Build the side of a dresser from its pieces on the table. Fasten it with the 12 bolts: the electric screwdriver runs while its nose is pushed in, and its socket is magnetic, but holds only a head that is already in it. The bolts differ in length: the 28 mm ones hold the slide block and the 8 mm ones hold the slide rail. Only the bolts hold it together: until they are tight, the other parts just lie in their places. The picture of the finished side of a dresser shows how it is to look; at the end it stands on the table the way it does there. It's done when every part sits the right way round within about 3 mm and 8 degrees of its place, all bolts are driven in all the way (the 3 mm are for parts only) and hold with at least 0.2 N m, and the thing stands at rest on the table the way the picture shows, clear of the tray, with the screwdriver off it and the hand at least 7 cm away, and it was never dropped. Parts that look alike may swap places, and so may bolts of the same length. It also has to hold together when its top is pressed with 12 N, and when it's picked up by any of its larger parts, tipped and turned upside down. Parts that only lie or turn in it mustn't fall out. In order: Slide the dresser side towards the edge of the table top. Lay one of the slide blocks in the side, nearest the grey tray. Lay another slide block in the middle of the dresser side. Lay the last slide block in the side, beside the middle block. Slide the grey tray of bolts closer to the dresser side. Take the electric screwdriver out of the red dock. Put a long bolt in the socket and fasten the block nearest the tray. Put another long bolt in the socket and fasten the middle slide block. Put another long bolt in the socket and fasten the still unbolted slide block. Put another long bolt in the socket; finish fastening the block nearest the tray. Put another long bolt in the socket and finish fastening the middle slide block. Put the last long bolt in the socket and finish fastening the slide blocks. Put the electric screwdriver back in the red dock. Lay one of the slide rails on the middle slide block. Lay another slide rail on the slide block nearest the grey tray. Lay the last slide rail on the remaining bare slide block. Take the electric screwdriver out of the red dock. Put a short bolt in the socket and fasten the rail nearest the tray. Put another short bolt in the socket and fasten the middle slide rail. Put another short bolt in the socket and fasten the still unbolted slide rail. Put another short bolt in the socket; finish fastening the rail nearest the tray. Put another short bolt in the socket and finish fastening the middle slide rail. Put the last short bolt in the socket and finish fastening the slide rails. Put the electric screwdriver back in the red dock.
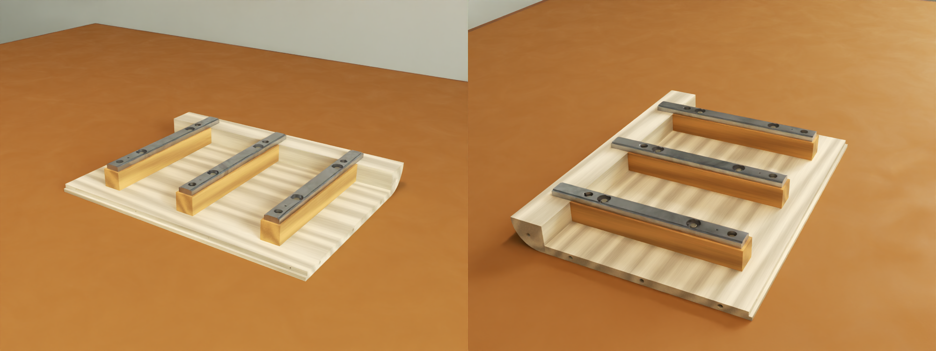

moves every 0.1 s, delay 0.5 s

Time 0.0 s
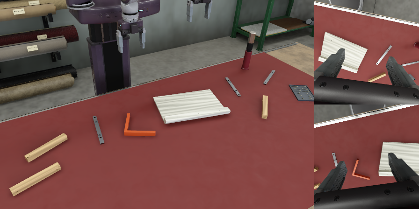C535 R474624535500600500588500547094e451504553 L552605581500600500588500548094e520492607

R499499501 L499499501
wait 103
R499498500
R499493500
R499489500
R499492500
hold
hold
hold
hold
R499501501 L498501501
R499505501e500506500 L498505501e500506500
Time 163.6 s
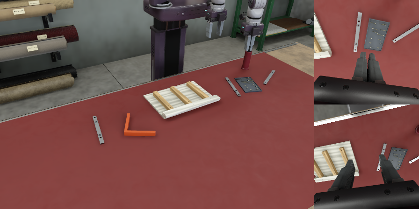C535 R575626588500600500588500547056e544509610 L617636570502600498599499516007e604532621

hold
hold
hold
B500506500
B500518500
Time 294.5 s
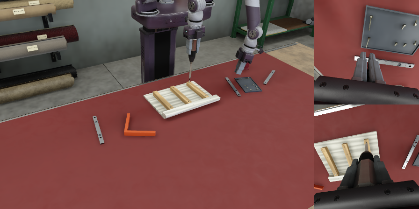C535 R547641565500600500588500548033e523523590 L615680585479598497513500401007e609563614

R498497499
R493488497
R489482494
R488483493
R489489495
R494494498
R498497500
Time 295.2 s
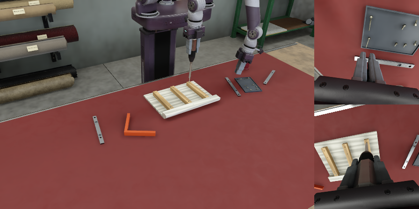C535 R546639564500600500588500548033e521523592 L615680585479598497513500401007e609563615

hold
hold
hold
hold
hold
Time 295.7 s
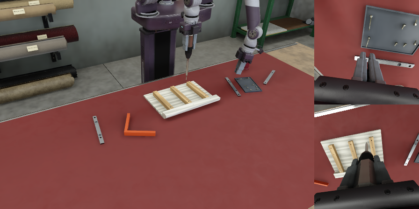C535 R542635562500600500588500548033e517520593 L615680585479598497513500401007e609563615

hold
R502500502
R509503506
R513506509
R511507508500501500500
R506507504
R502507502 L499499501
R499506501
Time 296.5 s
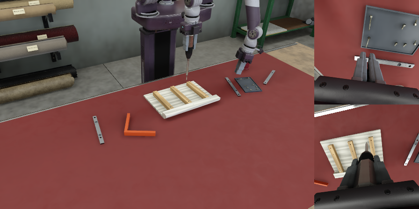C535 R544636563500600500588500548033e518521593 L615680585479598497513500401007e609563615

hold
R499499501
hold
hold
hold
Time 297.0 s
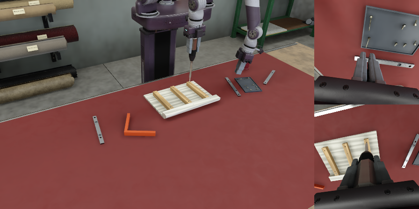C535 R547641565500600500588500547033e522523591 L615680585479598497513500401007e609563615

hold
R499499501
R499500501
hold
R500500501
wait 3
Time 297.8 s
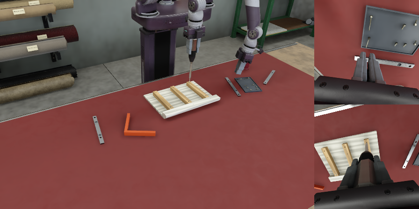C535 R547641565500600500588500547033e522524591 L615680585479598497513500401007e609563615

R499499500
hold
hold
hold
hold
